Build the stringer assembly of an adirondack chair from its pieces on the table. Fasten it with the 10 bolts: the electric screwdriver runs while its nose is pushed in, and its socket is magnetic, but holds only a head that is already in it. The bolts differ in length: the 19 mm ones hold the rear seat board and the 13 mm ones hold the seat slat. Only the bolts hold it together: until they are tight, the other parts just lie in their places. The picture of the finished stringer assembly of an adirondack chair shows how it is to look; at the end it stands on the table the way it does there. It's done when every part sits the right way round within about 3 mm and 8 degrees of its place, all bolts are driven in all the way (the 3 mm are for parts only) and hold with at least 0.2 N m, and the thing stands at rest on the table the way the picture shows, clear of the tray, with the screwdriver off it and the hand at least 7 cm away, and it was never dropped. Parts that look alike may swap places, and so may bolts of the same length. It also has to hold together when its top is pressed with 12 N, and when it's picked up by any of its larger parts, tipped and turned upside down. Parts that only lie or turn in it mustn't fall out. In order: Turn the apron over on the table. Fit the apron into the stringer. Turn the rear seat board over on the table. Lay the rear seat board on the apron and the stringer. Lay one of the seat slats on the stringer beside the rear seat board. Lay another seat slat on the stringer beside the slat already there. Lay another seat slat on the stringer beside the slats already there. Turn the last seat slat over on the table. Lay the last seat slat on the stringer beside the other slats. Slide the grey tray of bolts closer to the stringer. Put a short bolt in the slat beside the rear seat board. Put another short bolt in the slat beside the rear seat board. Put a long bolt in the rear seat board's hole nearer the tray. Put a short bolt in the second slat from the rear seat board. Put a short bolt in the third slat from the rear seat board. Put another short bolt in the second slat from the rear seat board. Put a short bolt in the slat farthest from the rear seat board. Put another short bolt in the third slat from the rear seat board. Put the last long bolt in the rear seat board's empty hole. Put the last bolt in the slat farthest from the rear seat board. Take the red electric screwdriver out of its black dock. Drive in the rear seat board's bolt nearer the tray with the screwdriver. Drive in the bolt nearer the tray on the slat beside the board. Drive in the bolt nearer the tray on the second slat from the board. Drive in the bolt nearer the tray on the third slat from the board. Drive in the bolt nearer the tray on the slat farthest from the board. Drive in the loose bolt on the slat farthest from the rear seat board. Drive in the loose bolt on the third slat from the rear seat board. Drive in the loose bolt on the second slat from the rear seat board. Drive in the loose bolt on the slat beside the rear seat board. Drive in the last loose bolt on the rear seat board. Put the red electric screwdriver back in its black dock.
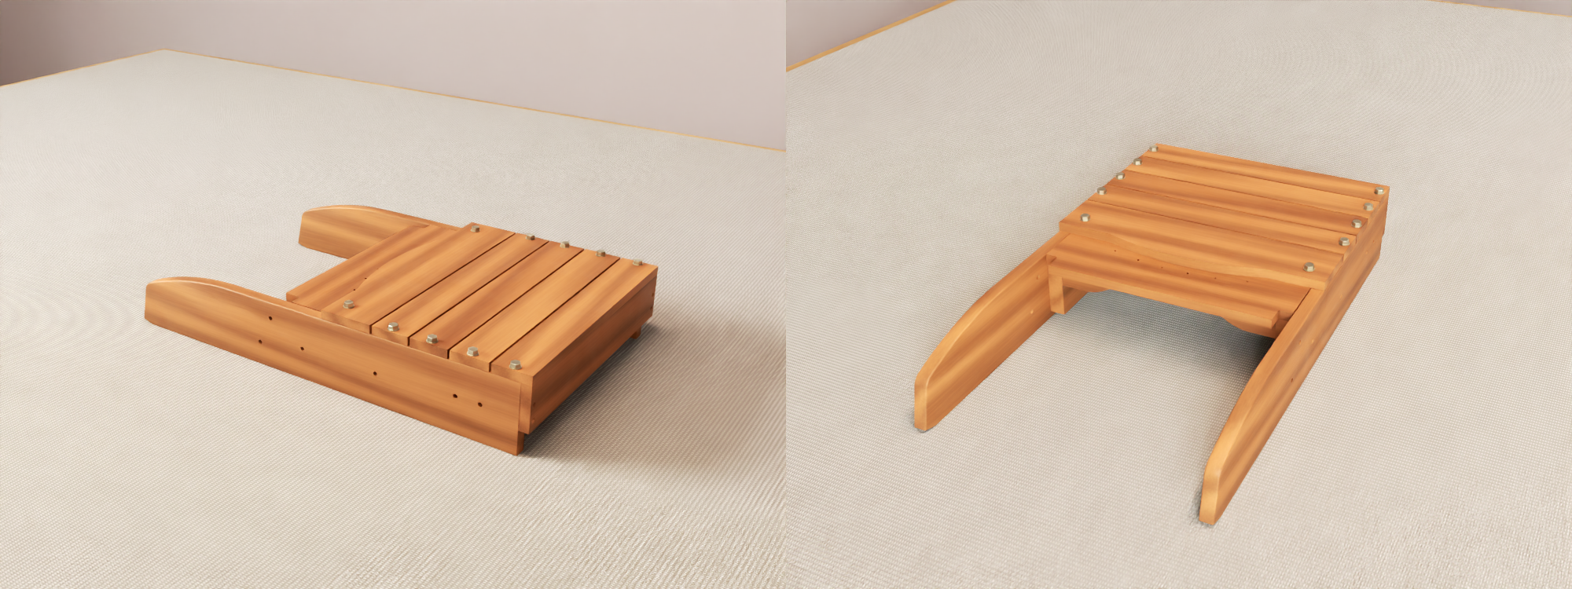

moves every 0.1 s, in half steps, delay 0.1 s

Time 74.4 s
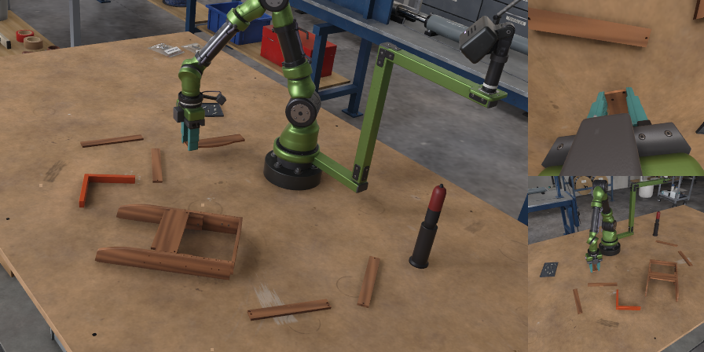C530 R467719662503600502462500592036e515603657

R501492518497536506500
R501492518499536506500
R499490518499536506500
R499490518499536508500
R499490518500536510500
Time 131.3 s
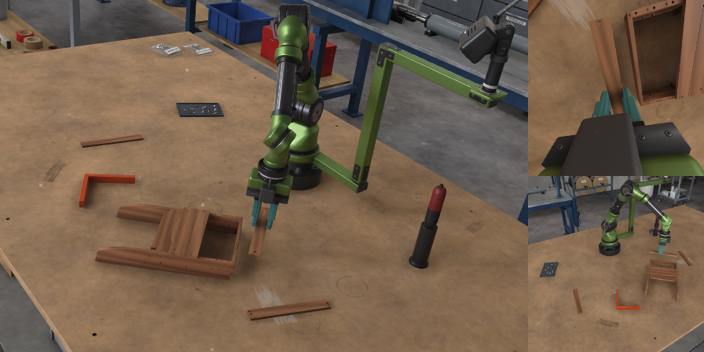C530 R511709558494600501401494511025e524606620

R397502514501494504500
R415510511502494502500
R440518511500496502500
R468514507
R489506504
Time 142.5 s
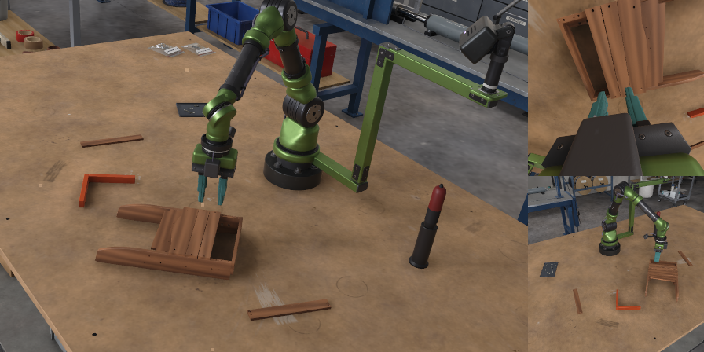C530 R487701567499600500401499513037e517605628

R442512584500522500500
R439514588500522498500
R439512588500522500500
R440512584500522500500
R442512584500522500500
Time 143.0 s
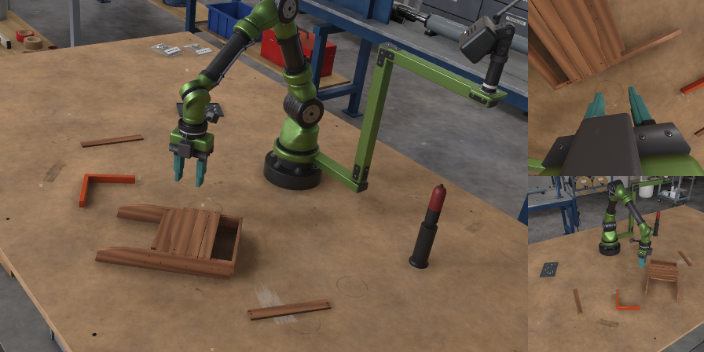C530 R469704593500600499406500535045e517603636

R441510590502522500500
R441510590502522500500
R441512588500522500500
R441516588500522500500
R437518587500522500500
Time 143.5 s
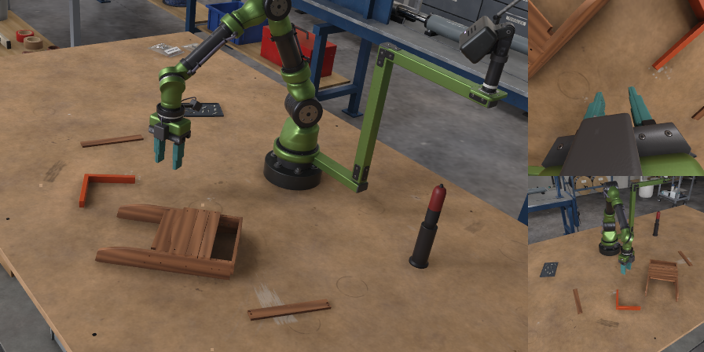C530 R453708617500600500416500554045e512604642

R440516586502522500500
R444512584502522500500
R444508582500522502500
R440508582500522502500
R436508581500522500500
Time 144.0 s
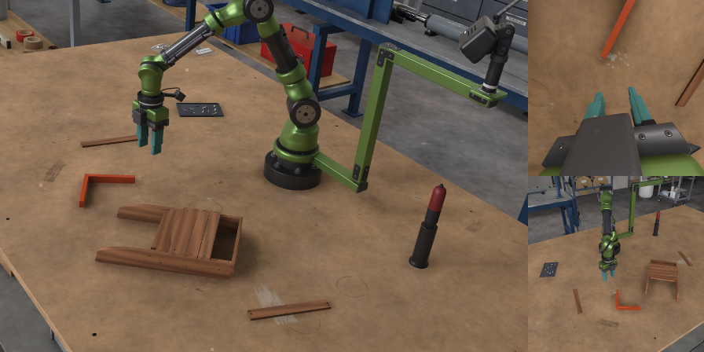C530 R439711638500600500427500568045e502609648

R436510583500522500500
R438512585502522500500
R441514588502522500500
R443514590500522502500e459538540
R443512590500522502500
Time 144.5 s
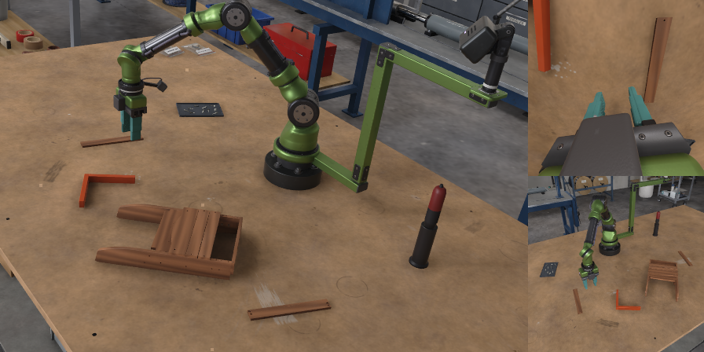C530 R421714664500600500445500583045e490618656

R449516577500520500500
R461524556500514500500
R474522536502508502500
hold
R498502502
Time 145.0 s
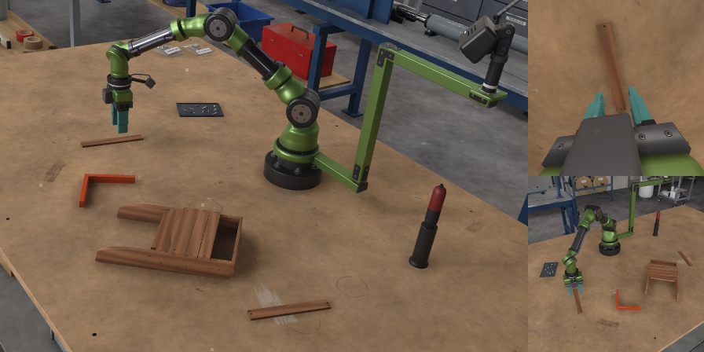C530 R414718675500600500453500588045e482627662

hold
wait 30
R500500500500500500492
R498514500
R498532500
R498542500500502500500
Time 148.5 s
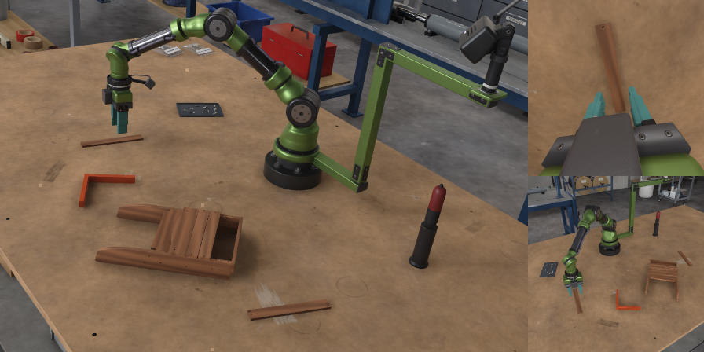C530 R413722675500600501453499588039e481629662

R500542500
R500528500
hold
R500502500
hold
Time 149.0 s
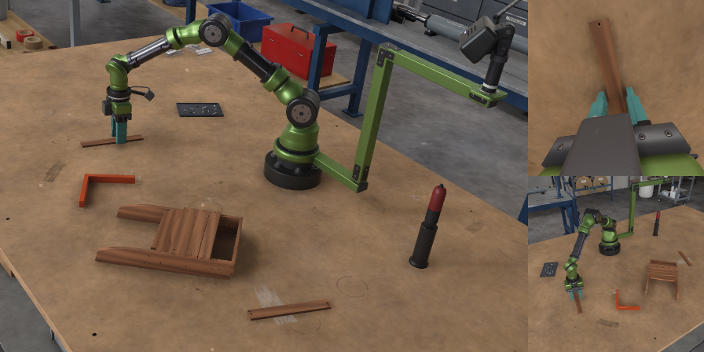C530 R413728675500600501453499588037e479631662

R502502498
R502502498500500500463
hold
hold
hold
hold
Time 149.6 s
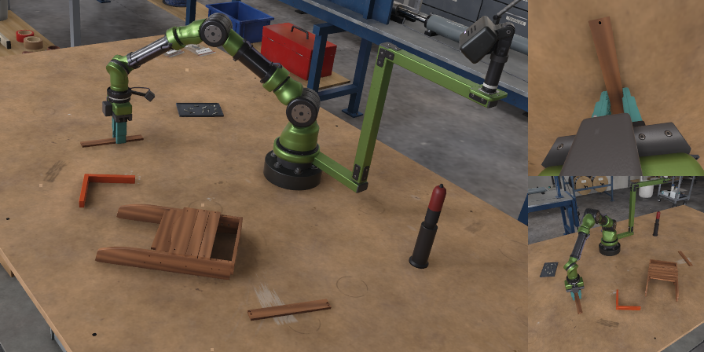C530 R414728675500600500453499588025e480631662

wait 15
R500494500
R502466502500496500500
R504436501500492500500
R513424482500488500500
R527428460500484500500
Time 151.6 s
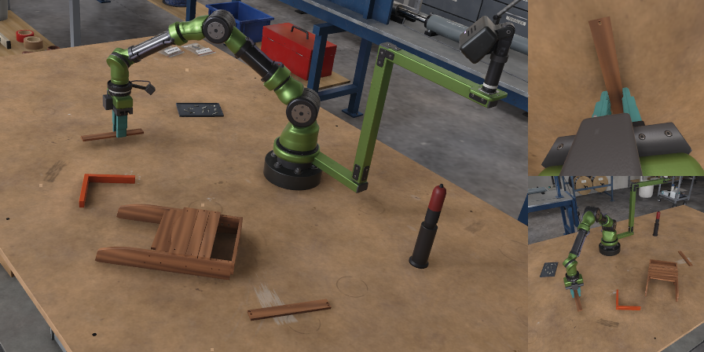C530 R415717673499600500449499586025e484625661

R544448440502480500500
R556470428502480500500
R561486423502480500500
R561496421500480500500
R561500421500482500500
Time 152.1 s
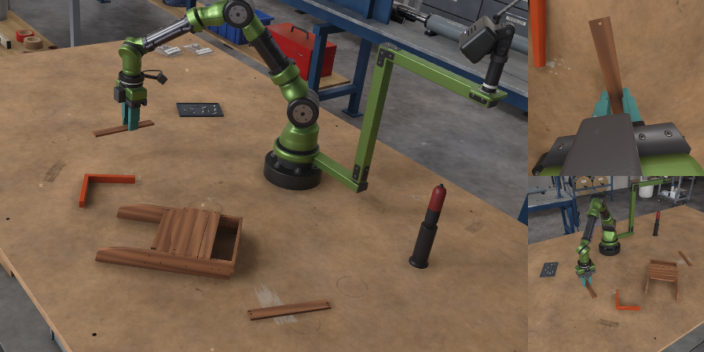C530 R429709654498600502433497574025e497612653

R561502421500482500500
R564502419500480500500
R566500419502480500500
R564498419502482500500
R559500420500482500500
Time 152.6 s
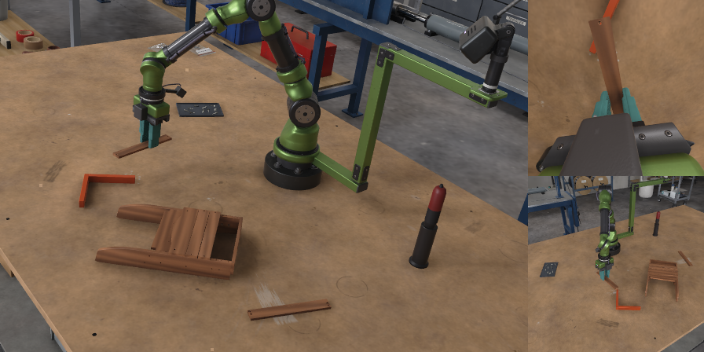C530 R446709632496600502421496562025e509605646

R557500420500480500500
R557500420500480500500
R557500420500482500500
R557500422500482500500
R559500422500480502500
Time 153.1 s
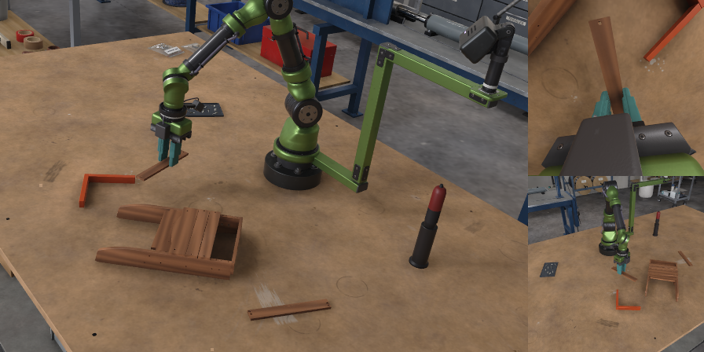C530 R462709610495600502412495546025e516603641

R559502424500480502500
R559500420500482500500
R560500416500482500500
R562500417500480502500
R562498419500480502500
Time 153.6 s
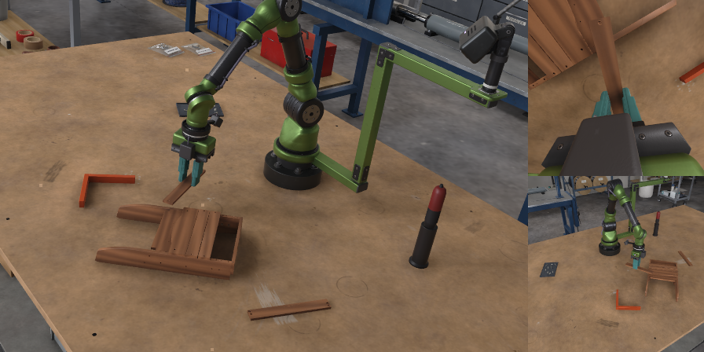C530 R477709590494600502405494531025e520603634

R562500419500482500500
R562502419500482500500
R562502419500480502500
R559504422500480502500
R546510439500484500500
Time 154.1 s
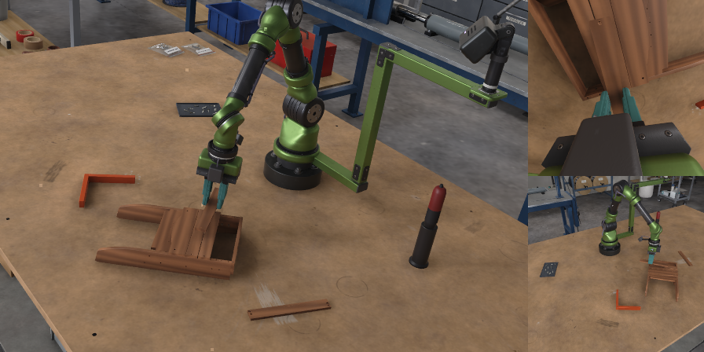C530 R493709568492600501401492513025e520606624

R531516458498490500500
R514512478
hold
R500500500
hold
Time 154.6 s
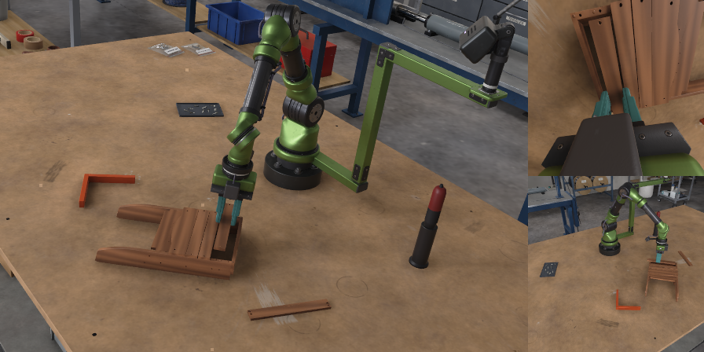C530 R499712560492600500401492507025e519607620

R500500500
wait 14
R499504492
R498512475
R497514471e481518477
R496510485
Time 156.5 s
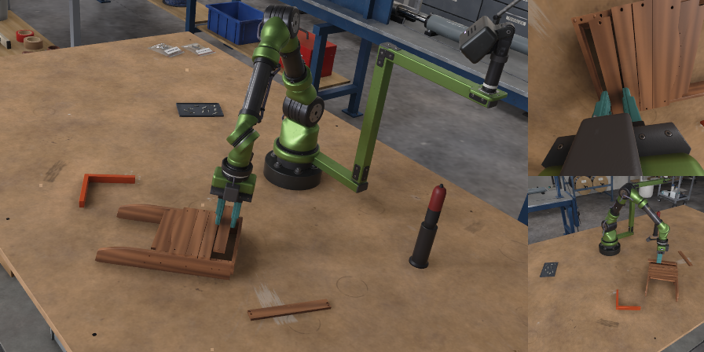C530 R499714556492600500401492507025e517610617

R498506498
R500506502
R500506502
R498504500
R498502500
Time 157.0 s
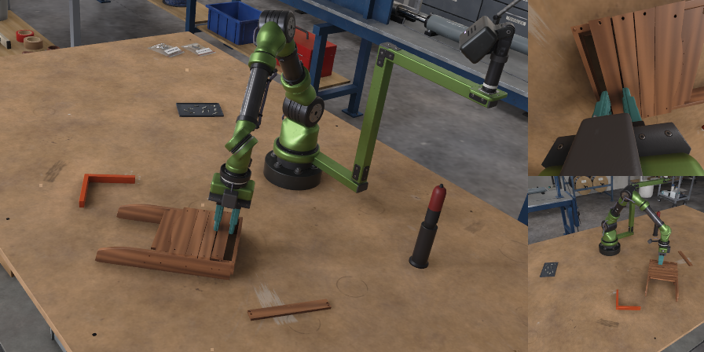C530 R498715556492600500401492507025e516611616

hold
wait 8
R500500500500498500514
R500500500500498500510
hold
hold
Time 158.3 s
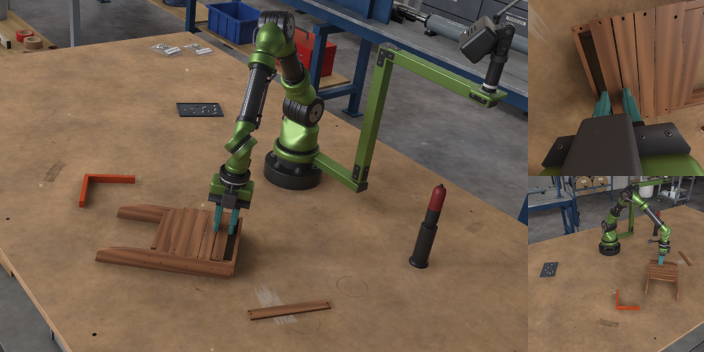C530 R498716556492600500401492506025e516611617

hold
hold
R500492500
R501470504501500496500
R503448509501500492500
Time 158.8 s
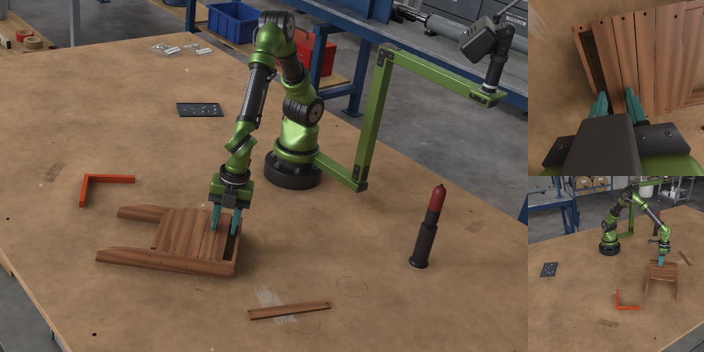C530 R498714556492600500400492506035e517610618

R502440514500502490500
R501448516500500490500
R502470512501500492500
hold
R500500500500500500500
